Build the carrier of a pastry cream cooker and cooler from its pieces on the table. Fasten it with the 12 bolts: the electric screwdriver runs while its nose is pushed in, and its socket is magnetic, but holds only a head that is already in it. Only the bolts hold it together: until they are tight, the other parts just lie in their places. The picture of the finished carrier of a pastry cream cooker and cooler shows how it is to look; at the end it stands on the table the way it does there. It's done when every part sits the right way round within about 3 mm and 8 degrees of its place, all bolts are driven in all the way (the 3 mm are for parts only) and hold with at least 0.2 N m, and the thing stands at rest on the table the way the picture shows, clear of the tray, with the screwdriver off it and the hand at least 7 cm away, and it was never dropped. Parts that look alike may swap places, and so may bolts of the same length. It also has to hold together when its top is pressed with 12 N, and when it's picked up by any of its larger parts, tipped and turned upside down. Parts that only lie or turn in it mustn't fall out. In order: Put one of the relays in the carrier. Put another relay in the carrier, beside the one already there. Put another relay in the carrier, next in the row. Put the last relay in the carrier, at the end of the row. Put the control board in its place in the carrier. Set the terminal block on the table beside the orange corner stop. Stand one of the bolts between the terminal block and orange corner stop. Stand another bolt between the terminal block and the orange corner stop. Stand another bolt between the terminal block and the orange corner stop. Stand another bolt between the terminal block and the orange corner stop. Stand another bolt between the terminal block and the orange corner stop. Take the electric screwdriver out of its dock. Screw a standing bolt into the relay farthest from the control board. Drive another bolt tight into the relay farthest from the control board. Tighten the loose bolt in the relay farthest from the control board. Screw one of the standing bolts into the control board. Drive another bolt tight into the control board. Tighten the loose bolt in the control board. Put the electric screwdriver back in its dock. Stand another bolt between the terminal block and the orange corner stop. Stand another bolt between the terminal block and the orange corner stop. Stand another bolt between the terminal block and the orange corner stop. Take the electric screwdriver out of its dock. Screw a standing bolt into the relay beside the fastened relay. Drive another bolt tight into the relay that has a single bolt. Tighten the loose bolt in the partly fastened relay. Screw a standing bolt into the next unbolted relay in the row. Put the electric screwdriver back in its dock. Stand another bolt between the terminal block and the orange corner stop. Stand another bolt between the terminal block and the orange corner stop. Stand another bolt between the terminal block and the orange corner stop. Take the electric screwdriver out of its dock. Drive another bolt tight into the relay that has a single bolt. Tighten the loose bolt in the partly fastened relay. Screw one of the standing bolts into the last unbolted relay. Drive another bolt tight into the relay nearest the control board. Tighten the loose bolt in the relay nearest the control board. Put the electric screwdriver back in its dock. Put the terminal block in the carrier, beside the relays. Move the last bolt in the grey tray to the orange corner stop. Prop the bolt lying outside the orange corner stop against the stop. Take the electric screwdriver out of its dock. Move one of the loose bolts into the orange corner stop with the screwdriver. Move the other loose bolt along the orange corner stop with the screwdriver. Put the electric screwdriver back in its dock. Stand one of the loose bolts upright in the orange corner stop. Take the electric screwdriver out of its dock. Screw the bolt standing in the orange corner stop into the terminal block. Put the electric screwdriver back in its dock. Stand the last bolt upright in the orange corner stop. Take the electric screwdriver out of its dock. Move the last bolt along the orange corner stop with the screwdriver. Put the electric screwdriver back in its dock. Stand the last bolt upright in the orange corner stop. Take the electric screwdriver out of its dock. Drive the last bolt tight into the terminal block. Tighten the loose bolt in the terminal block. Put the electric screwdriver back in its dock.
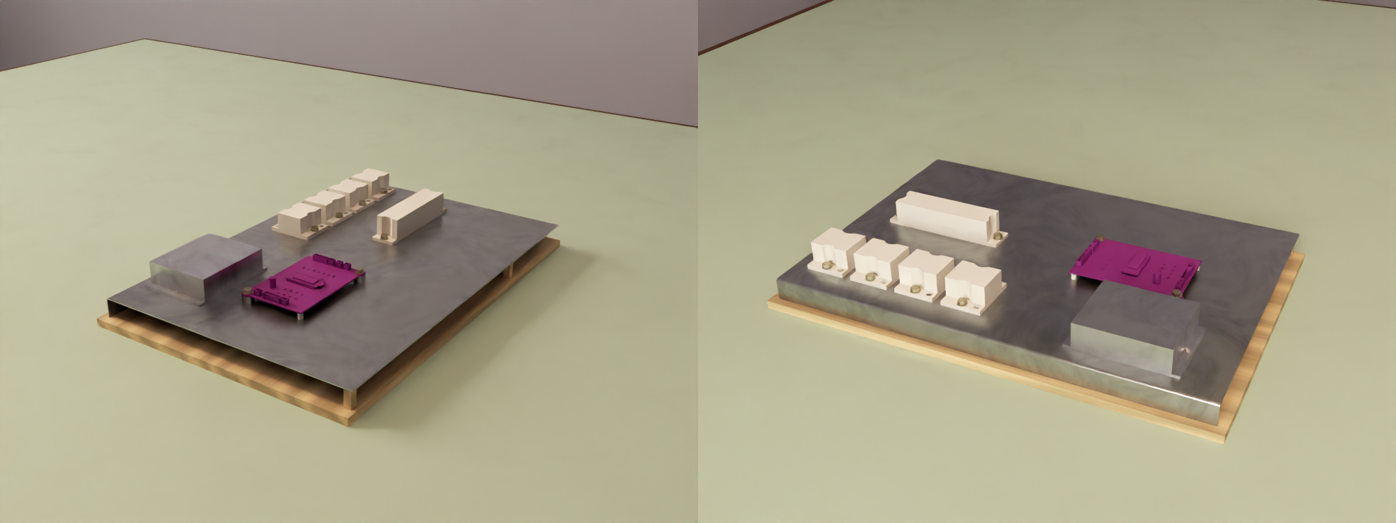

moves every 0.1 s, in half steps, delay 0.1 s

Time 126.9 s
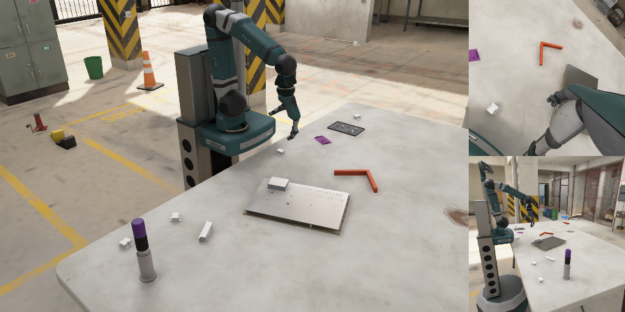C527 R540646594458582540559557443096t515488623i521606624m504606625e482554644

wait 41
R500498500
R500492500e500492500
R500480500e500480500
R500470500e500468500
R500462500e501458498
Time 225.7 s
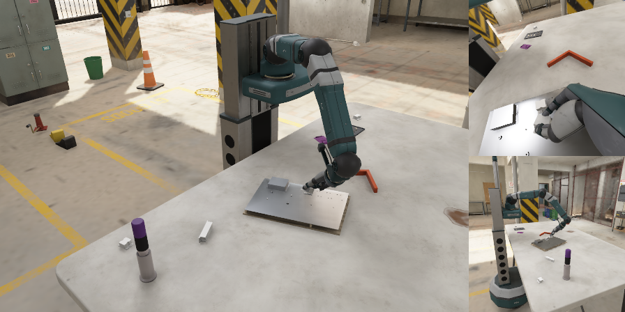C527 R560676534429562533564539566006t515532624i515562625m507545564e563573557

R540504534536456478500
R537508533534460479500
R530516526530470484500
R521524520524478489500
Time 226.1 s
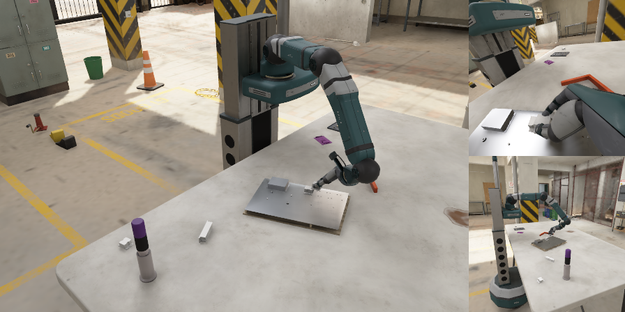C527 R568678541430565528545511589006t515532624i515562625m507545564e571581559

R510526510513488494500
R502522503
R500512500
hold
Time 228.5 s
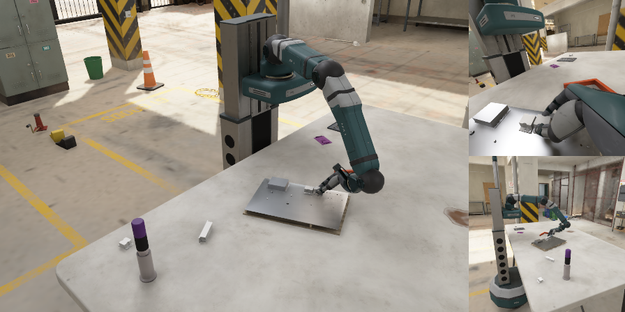C527 R570685542430566528541505591006t515532624i515562625m507545564e573589559

R500504500
R500502500
Rt501506498
hold
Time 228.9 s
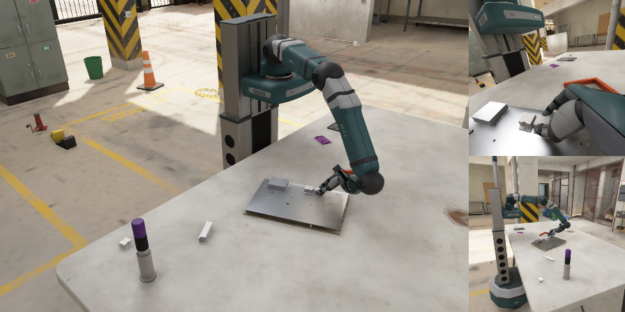C527 R570685542430566528541505591006t515532624i515562625m507545564e573590559

hold
hold
hold
hold
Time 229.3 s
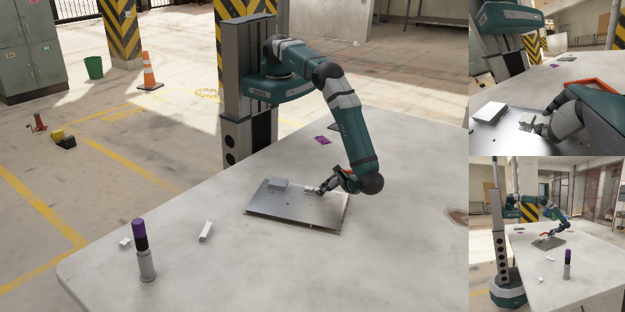C527 R570685542430566528541505591006t515532624i515562625m507545564e573590559

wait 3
R499502498500500500500
R497502499
R497502499
R501502497
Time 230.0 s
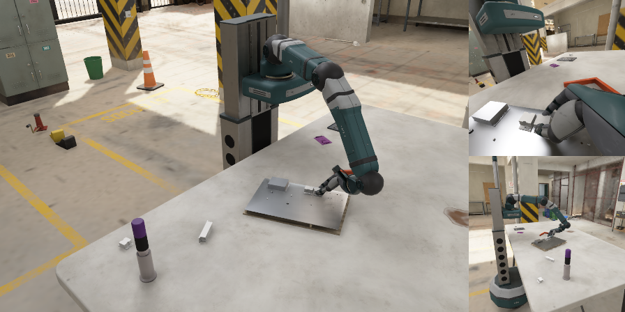C527 R569686542430566528541504591006t515532624i515562625m507545564e572590559

hold
R503500498
R504502499
hold
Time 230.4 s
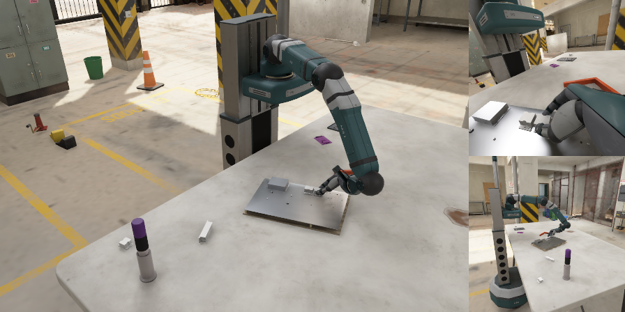C527 R570686542430566528541504591006t516532624i516562625m507545564e573591559

R503500501t500505499
R502500503
R501502504
hold
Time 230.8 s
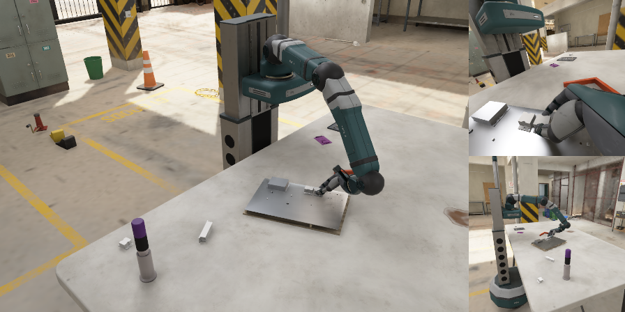C527 R570686542430566528541505591007t516531624i516561625m507545564e573590559

R498500501
R497500502
R497500499
hold
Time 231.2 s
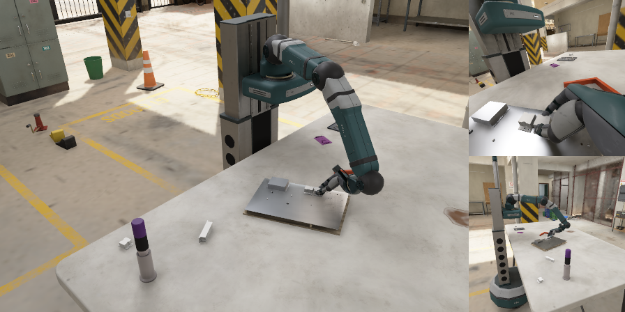C527 R569686542430566528541505591007t515531624i516561625m507544564e573590559

R502502499
hold
R500500500
hold
hold
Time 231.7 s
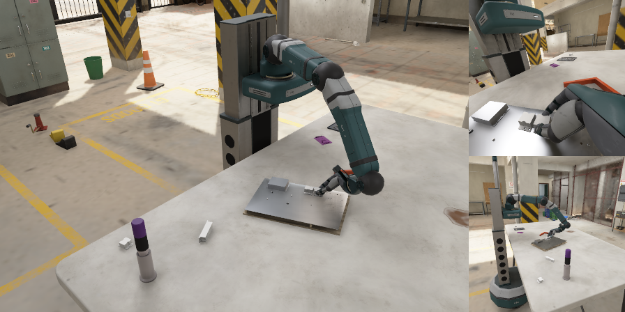C527 R570686542430566528541505591007t515531624i515562625m507544564e573590559

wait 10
Rt500503499i500497499
Rt500501500i500499500
Rt500498500i500502500
Rt500498500i500502500
hold
hold
Rt500497500i500503500m500500502
Rm500498504
Rm500498505
Rm500498504
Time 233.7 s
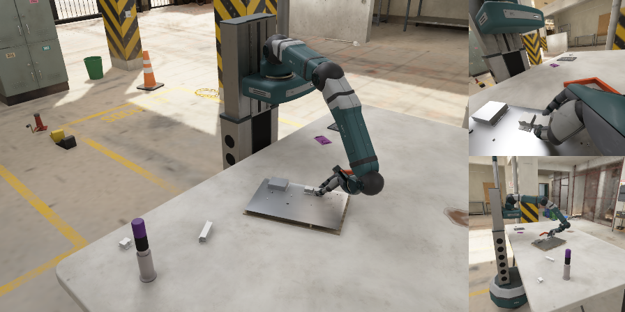C527 R570686542430566528541505591012t515527624i516566625m507543567e573590559

Rt500496500i500504500m500499504
Rm500500502
Rm500500502
Rm499502503
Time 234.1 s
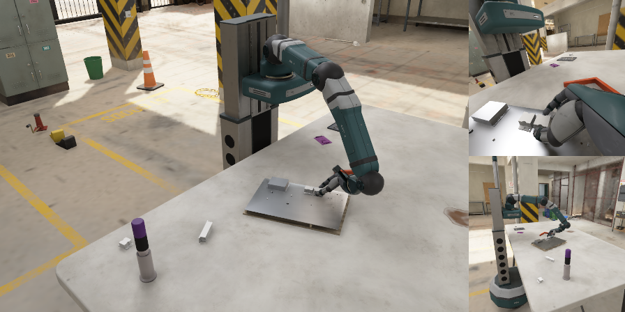C527 R570686542430566528541505591017t515524624i516570625m507542571e573590559

hold
Rm500501502
hold
Rm500500501
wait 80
R500498500t500499500i499501500
R503482501498500501500
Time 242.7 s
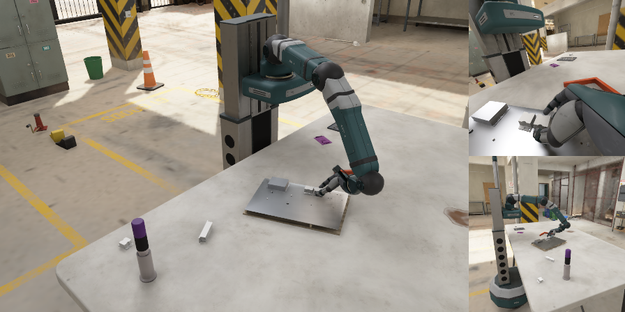C527 R570686542430566528541505591019t515523624i516570625m506543574e573590559

R511462502492500503500
R544462509479502512500
R579472517465504519500
R597482521457506519500
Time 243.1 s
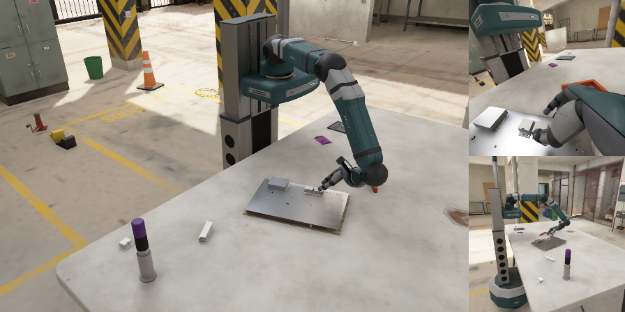C527 R576679543426564521541517590020t515522624i515571625m506543574e580578563

R598488523455510516500
R597488526455512511500
R596488531457512508500
R591492542463510503500
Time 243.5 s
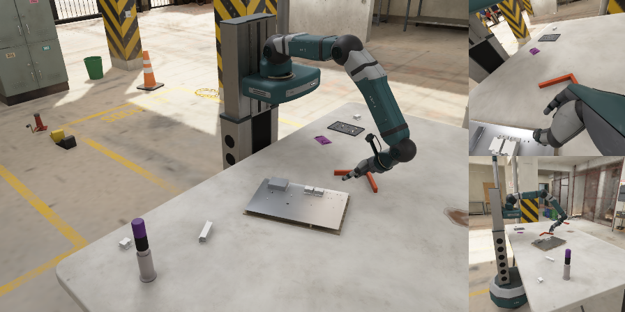C527 R596676548420560507543547577020t515522624i515571625m506543574e590571570

R584496549466510499500
R579498555469508497500
R578498561472506495500
R576500562474506494500
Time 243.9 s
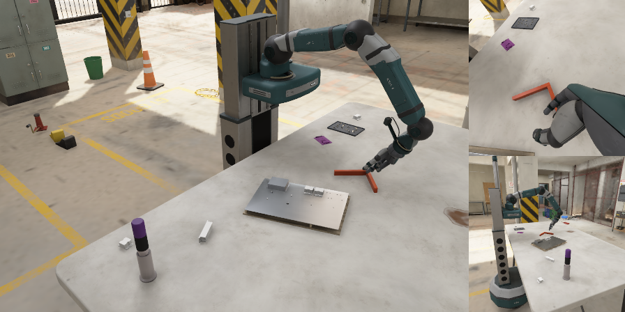C527 R618675561420560496548567557020t515522624i515571625m506543574e603561586

R571500563477508491500
R569500567478508489500
R567500570479508487500
R565500574481510486500
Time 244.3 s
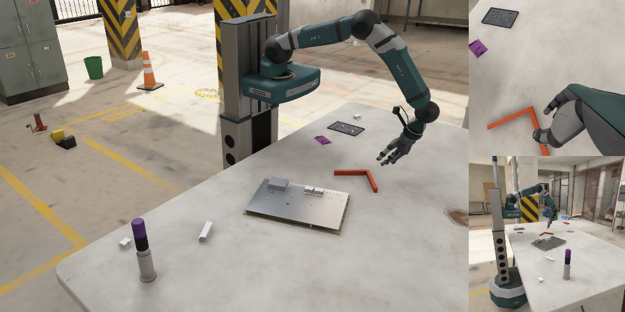C527 R635675576424564489555572541020t515522624i515571625m506543574e610556599

R563498576483510485500
R561498579484508484500
R558498582487510485500
R554500584489510483500
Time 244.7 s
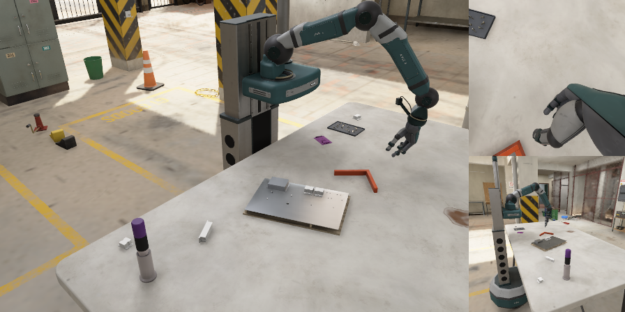C527 R648675591430570487564571530020t515522624i515571625m506543574e613552608

R551502586490510482500
R548500588492510481500
R546498590494510480500
R544496593497512481500
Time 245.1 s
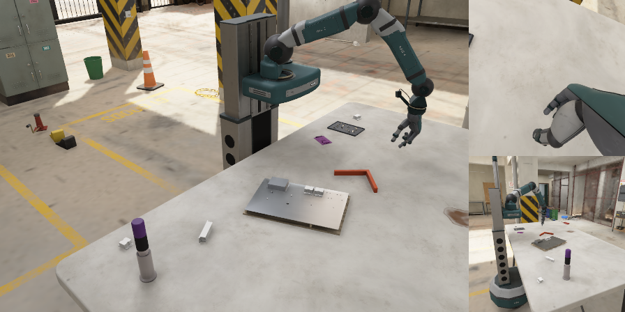C527 R661676613439578487576562519020t515522624i515571625m506543574e616549624

R538496595498512479500
R533496596501510480500
R529496596502510482500
R528496599504512481500
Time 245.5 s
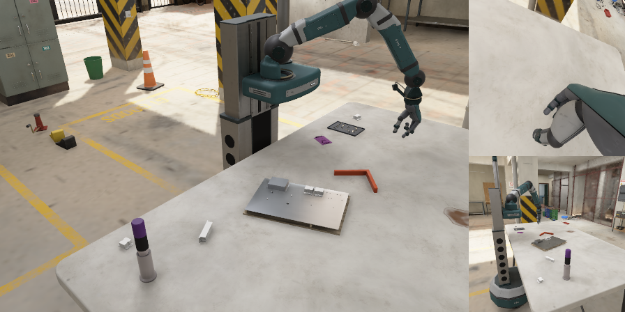C527 R670675634450586491585551512020t515522624i515571625m506543574e616546636

R525496601505512479500
R519498603508510480500
R516500605509510482500
R507504604510510483500
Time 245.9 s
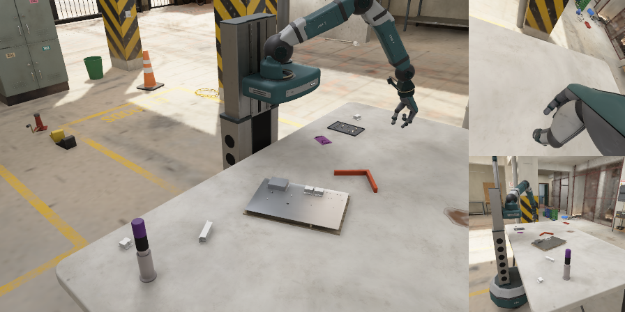C527 R675675656463593499593537506020t515522624i515571625m506543574e615545647

R502506600513510484500
R495506600515510483500
R489506602516510484500
R484508605519510485500
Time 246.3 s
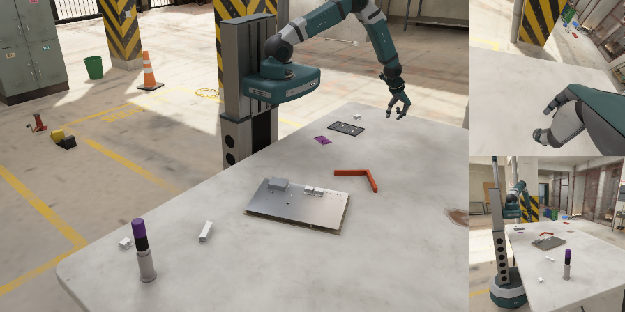C527 R676676678475596510597525502020t515522624i515571625m506543574e613546658

R481512604520508487500
R478514599520508487500
R477516598521506488500
R475518594520506491500
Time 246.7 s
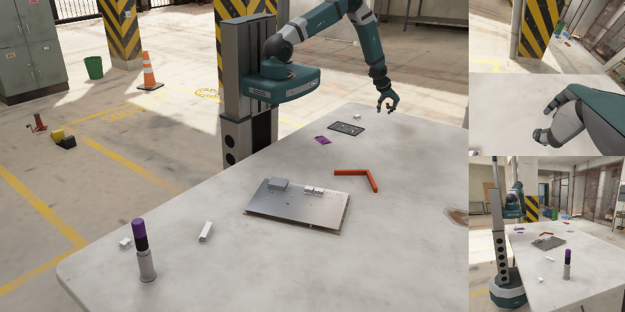C527 R673679701485596526599515499020t515522624i515571625m506543574e611549669

R473518586519504492500
R478514568515504494500
R484508547512502497500
R491504526508502497500
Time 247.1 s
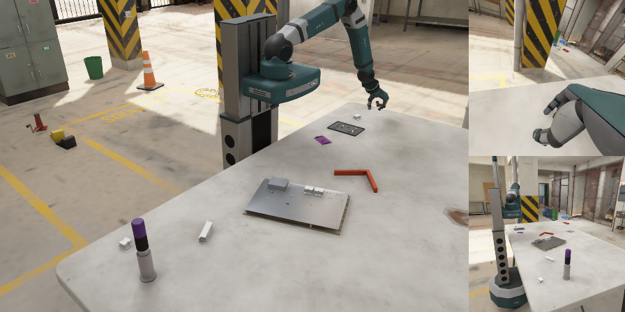C527 R668682718491592538599511498020t515522624i515571625m506543574e610553676

hold
R499500503
R498500501
hold
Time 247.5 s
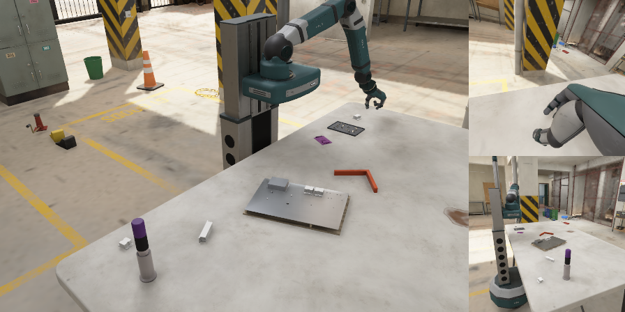C527 R668683720492591540599510497020t515522624i515571625m506543574e609554677

hold
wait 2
R501500497 B497500495
R507500488500502500500 B493500487
R510498476500504500500 B488500478
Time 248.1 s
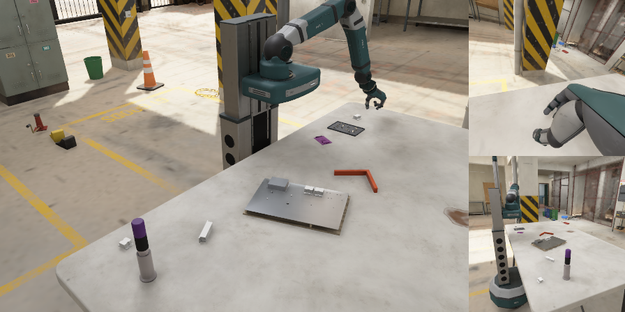C527 R668683718493591540599510495020t515522624i515571625m506543574e609554676

R513498466500506500500 B482500469
R514500462500508500500 B477501461
R512500460500508500500 B473501452
R511500460500508500500 B469502447
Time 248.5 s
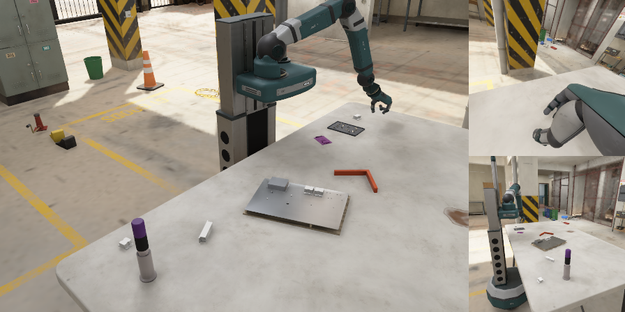C527 R671683703499591541598510481020t515522624i515571625m506543574e608553672

R508500464500506500500 B465502440
R505498468500506500500 B462502435
R503498470500506500500 B459503429
R502500470500506500500 B456503424
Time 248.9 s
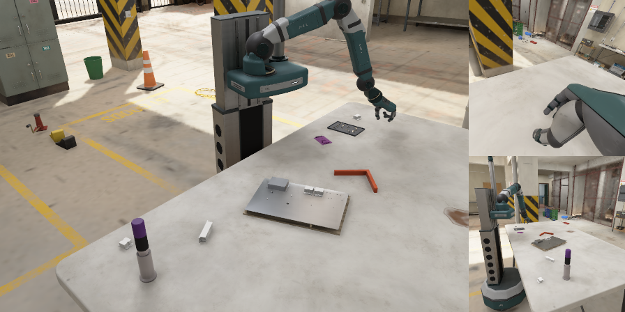C527 R669682677509591540589510455020t515522624i515571625m506543574e599553663

R498500473 B455503423
R498500482498502499500 B454503421
R499500486500502500500 B453504419
R497500487 B453504418
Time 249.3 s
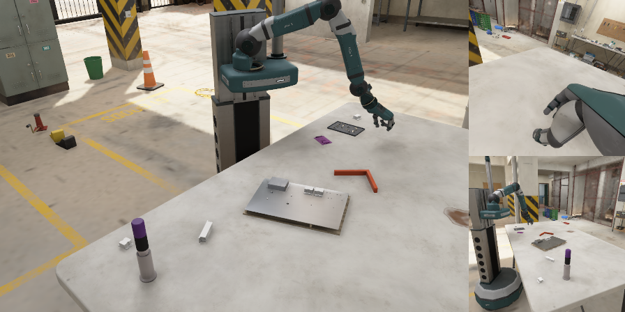C527 R658683654520592535574510433020t515522624i515571625m506543574e588553660

B454504421
R501500504 B455503424
R504502509 B456503427
R506500511500498500500 B459503430
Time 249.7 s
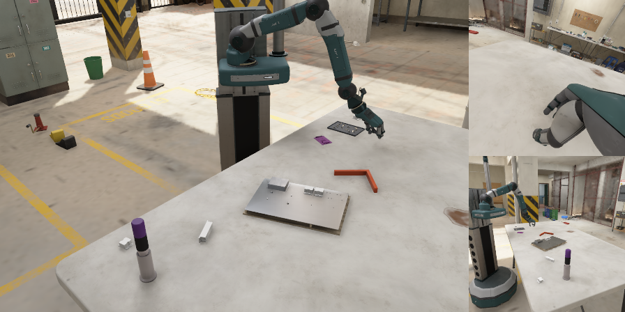C527 R643682640527591530556510418020t515522624i515571625m506543574e577553662

R509500510500496500500 B462503434
R511500513500496500500 B465503440
R515500521500496500500 B469502448
R520500526500494500500 B473502456
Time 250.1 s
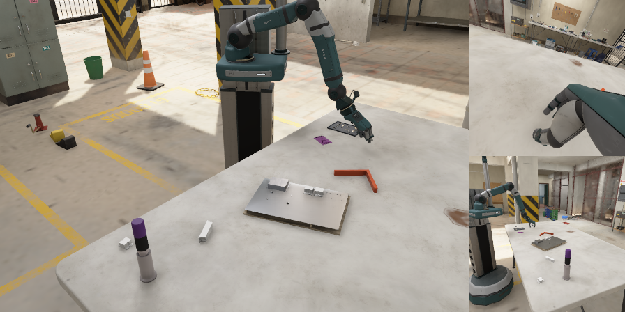C527 R632682634532591525542510410020t515522624i515571625m506543574e570553666

R523500527500494500500 B478502462
R522500527500494500500 B483501470
R525500528500492500500 B488501480
R528500531500492500500 B492501487
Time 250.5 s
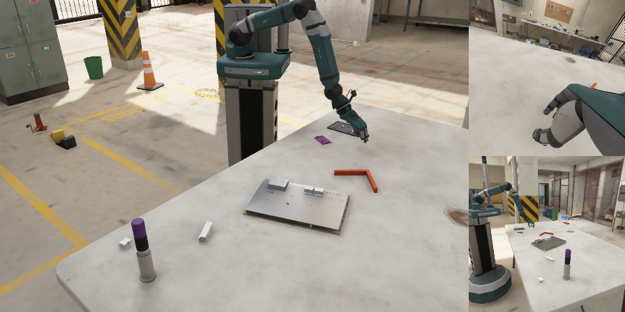C527 R630683636533591524538510408020t515522624i515571625m506543574e568553670

R526500531500492500500 B496501494
R522500528500494500500 B491501498
R515500520500496500500 B479501499
R513498519 B465501501
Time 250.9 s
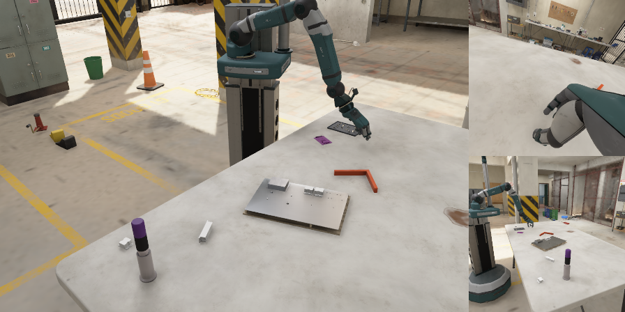C527 R634683642532591525541510409020t515522624i515571625m506543574e571554676

R510498517500498500500 B454500505
R508498513500498500500 B446500505
R505500507 B441500504
R500500502 B438500504
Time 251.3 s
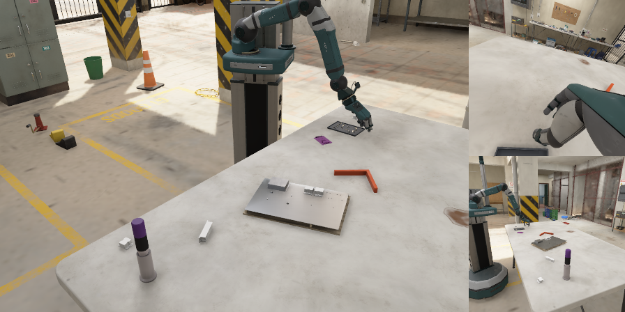C527 R643683665532591526542511410020t515522624i515571625m506543574e578554695

B440500504
B443500504
R498498500 B451499504
B462499504
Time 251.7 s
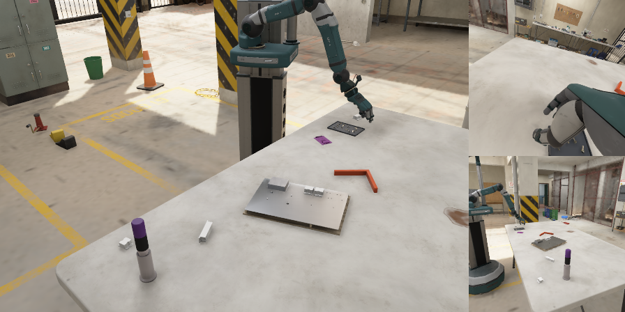C527 R652683689532591525542510410020t515522624i515571625m506543574e586554719

R498500498 B474499501
R495502493 B487499500
R495500493
R497500494
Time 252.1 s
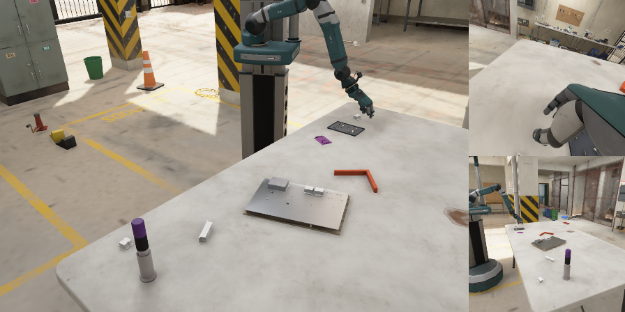C527 R655682699531592525543510410020t515522624i515571625m506543574e590554731

R498500496500500500500
R498500498
hold
hold
